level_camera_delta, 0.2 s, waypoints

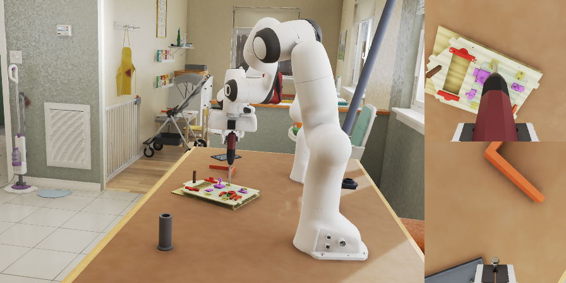R 88 473 2150, -6 94 -33, -90 -20 -39, 2. L 97 360 1719, 0 100 1, 99 0 -16, 34. Camera 590, 1 22 98, 100 -4 0

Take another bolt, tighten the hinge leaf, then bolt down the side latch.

R483476410476516495498 L501503500499500500466
